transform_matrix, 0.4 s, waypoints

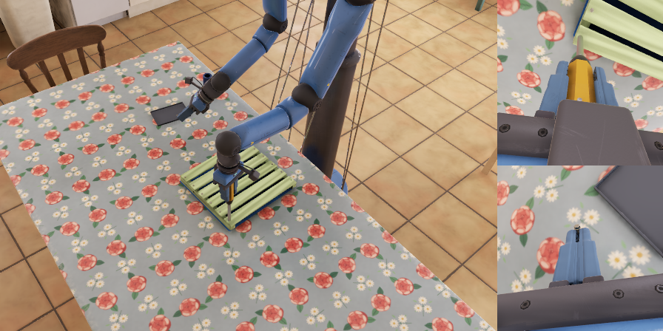R 446 -253 71, 66 -30 -69, -60 -76 -24, 2. L 567 257 183, 0 1 -100, -96 -29 0, 29. Base. Camera 1132 1090 1414, -41 -54 -74, -81 59 2
right matrix: 0.457 -0.598 0.658 0.446 -0.571 -0.765 -0.298 -0.253 0.682 -0.240 -0.691 0.071; gripper: 0.002
left matrix: 0.293 -0.956 0.001 0.567 -0.956 -0.293 0.006 0.257 -0.006 -0.003 -1.000 0.183; gripper: 0.029
base: 0.000 0.000 0.000

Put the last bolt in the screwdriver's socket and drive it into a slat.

right matrix: 0.362 -0.338 0.869 0.455 -0.289 -0.927 -0.240 -0.200 0.886 -0.164 -0.433 0.079; gripper: 0.000
left matrix: 0.292 -0.956 -0.004 0.568 -0.956 -0.292 0.009 0.257 -0.010 0.002 -1.000 0.179; gripper: 0.000
